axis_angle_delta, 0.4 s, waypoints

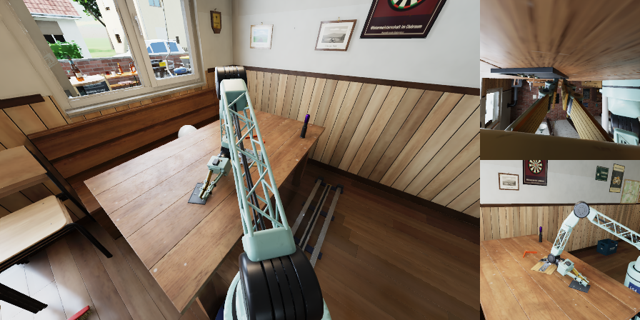R 512 -235 789, -20 94 -29, -98 -17 11, 10. Base. Head -56 37. Camera 29 138 1456, 45 -67 -60, -83 -56 0

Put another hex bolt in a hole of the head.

position: 0.0 0.0 -0.5
base: 0.0 0.0 0.0
